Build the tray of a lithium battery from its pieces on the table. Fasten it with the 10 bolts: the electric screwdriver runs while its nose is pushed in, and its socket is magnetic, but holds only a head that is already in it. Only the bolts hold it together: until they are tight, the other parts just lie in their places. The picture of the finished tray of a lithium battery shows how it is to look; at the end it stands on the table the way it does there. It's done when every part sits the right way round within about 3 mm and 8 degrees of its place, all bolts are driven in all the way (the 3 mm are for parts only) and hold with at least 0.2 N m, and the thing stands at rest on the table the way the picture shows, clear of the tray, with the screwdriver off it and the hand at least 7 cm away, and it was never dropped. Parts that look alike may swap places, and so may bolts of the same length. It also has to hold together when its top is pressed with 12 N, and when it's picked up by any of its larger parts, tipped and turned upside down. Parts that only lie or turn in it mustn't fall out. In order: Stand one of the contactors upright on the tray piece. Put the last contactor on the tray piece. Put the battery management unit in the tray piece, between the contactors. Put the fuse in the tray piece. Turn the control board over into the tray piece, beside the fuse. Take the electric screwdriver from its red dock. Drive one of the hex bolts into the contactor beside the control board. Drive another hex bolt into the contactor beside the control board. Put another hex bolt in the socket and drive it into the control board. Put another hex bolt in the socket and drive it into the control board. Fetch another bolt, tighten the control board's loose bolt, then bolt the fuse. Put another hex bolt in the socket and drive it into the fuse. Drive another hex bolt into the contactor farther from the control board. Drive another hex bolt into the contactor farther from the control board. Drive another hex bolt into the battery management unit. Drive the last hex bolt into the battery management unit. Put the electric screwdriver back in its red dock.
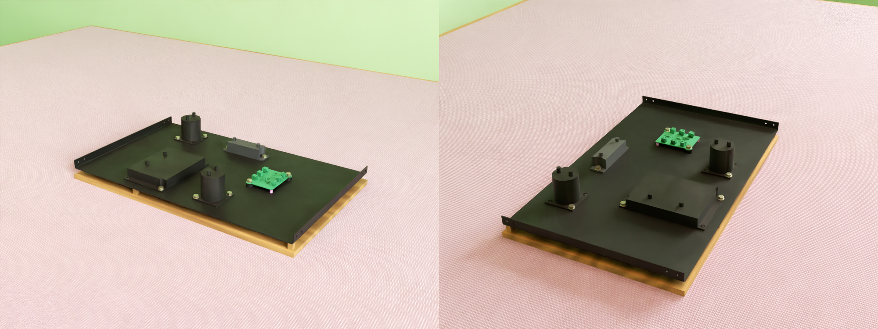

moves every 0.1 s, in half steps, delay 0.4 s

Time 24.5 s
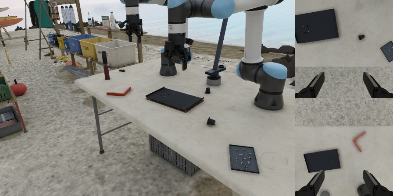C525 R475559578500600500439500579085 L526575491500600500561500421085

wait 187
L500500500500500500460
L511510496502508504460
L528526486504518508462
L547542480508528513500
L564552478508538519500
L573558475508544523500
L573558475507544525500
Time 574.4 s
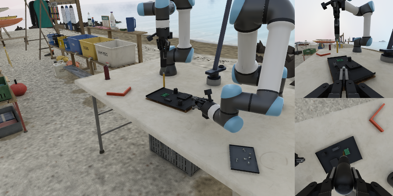C525 R517576559500600500461500592036 L551624507461500592592500539003

R557478413
R553476415
R553476415
R552476419
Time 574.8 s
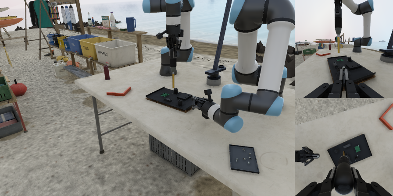C525 R530572541500600500461499592036 L551624507461500592592500539003

R545484429
R537498443
R522512464
R509520484
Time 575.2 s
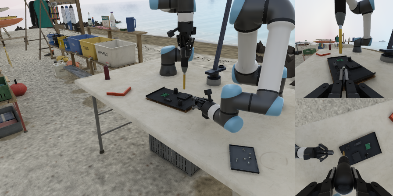C525 R543566521500600500461500592036 L551624507461500592592500539003

R501516496
R500510500
R497504500
L500498500
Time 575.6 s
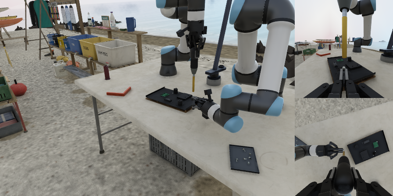C525 R551566509500600501461499592036 L551624507461500592592500539003

R500498500
hold
hold
hold
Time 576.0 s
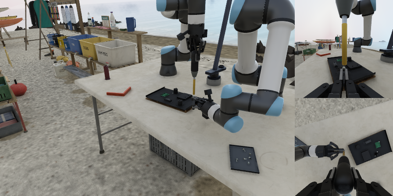C525 R551569508500600500461500592036 L551624507461499592592500539003

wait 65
R500502500
R500504500
R499506502
R499506502
R500504500
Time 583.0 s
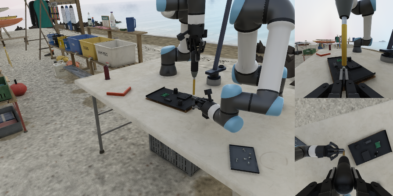C525 R551569508500600500461500592036 L551624507461499592592500539003

R501504498
R501506498
hold
R500502500
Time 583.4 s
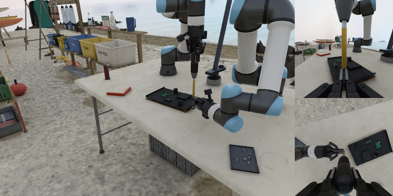C525 R551571509500600500461500592036 L551624507461500592592500539003

hold
hold
hold
hold
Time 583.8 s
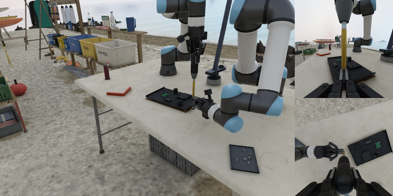C525 R551571509500600501461499592036 L552624506461500592592500539003

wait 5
R500500500
R499498502
R498498503
hold
R500502500
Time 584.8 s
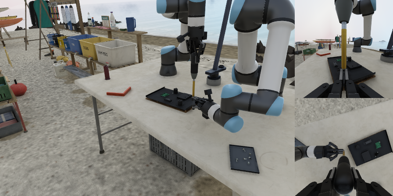C525 R551571509500600500461500592036 L552624507461500592592500539003

R500506500
R500510500
R500510500
R500508500
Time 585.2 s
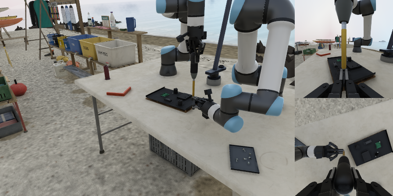C525 R551571509500600500461500592036 L552624507461500592592500539003

R500508500
hold
hold
hold
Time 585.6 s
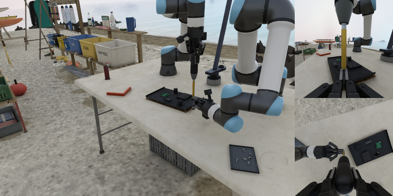C525 R551572509500600500461500592036 L552624507461500592592500539003

hold
R500504500
R500500500
R500500500
R500500500
R500500500
hold
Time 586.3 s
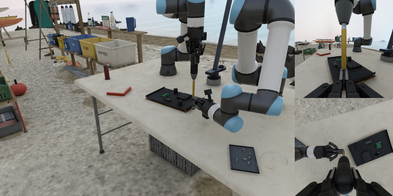C525 R551572509500600500461500592036 L552624507461500592592500539003

hold
hold
hold
hold
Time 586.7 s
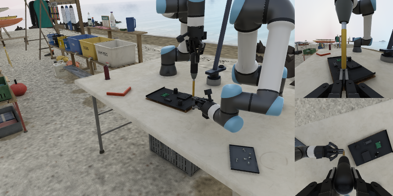C525 R551571509500600500461500592036 L552624507461500592592500539003

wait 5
R500500500
R500498500
R500494500
R500488500
R500484500
R498484499
hold
R500496500
hold
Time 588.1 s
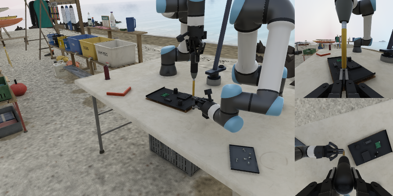C525 R551571509500600500461500592036 L552624507461499592592500539003

hold
hold
hold
hold
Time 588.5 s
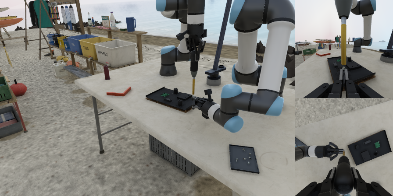C525 R551569509500600500461500592036 L552624507461499592592500539003

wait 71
R501500498
R500504497
R501506496
R502506497
R501506498
R500506500
R500504500
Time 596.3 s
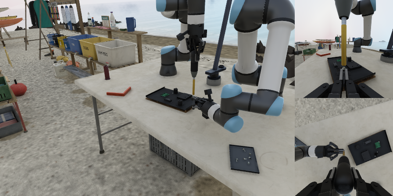C525 R551569509500600500461500592036 L551624507461499592592500539003

R500506500
hold
hold
hold
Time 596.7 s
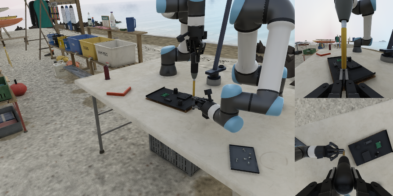C525 R551571508500600500461500592036 L551624507461500592592500539003

hold
hold
hold
hold
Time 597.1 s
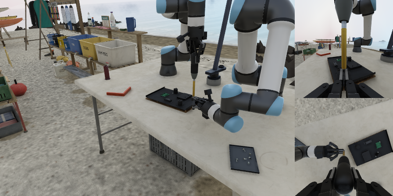C525 R551571508500600500461500592036 L551624507461500592592500539003

hold
hold
hold
R499500502
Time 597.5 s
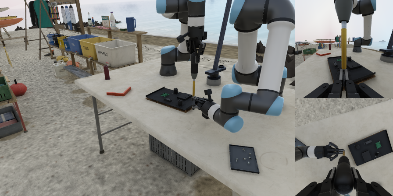C525 R551571508500600500461500592036 L551624507461500592592500539003

R498496506
hold
hold
R500502500
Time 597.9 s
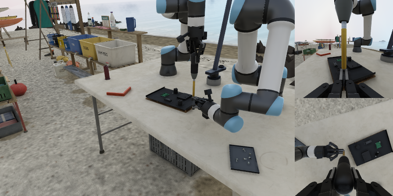C525 R551571508500600500461500592036 L552624507461500592592500539003

R500506500
R500508500
R499510502
hold
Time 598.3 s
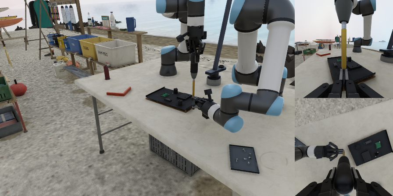C525 R551571509500600500461500592036 L551624507461500592592500539003

R500508500 L500498500502500501500
hold
hold
hold
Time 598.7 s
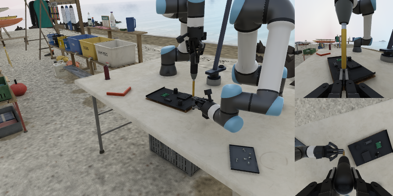C525 R550572509500600500461500592036 L552624507461500592592500539003

hold
R500500500
R500496500
R500496500
R500494500
hold
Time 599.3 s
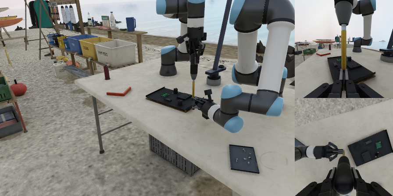C525 R550573509500600500461500592036 L551624507461500592592500539003

hold
hold
hold
hold
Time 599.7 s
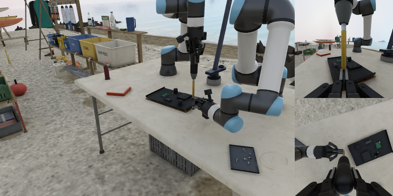C525 R550572509500600500461500592036 L551624507461499592592500539003

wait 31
R500498500 L500500500500500500514
L500500500500500500505
hold
hold
hold
hold
hold
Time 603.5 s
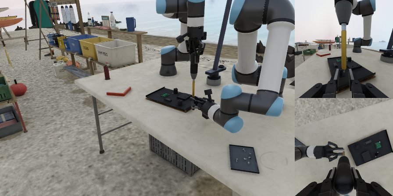C525 R550572509500600500461500592036 L551624507461499592592500539010

hold
L500500497
R501494498 L502500491
R501490498 L508500483498500499503
R499486504 L512502467491500498500
R493484512 L515502446483500500494
R482486534 L518506426470502497500
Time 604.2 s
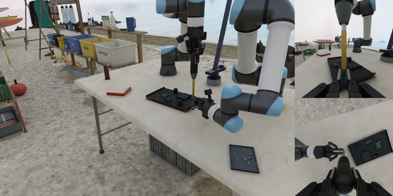C525 R550572509500600500461500592036 L551624506461499592592500539011

R470494557 L520510413458502496500
R467502575 L523512402451504496500
R467512585 L525510399448506493500
R462514591 L524508398446506492500
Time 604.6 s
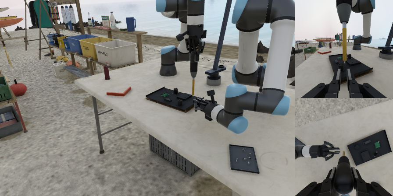C525 R550569510500600500461500592036 L554624499461505592592502539011

R461514593 L524506401446508492500
R462514591 L520508403446510492500
R465516594 L517510400447510491500
R464514593 L516510398447510491500
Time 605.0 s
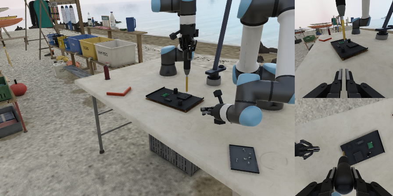C525 R543571525500600500461501592036 L559627478464537586593512534007

R459512589 L518508396447512488500
R461516586 L521506398448514486500
R466522579 L524504398448514486500
R475528557 L524506398448514486500
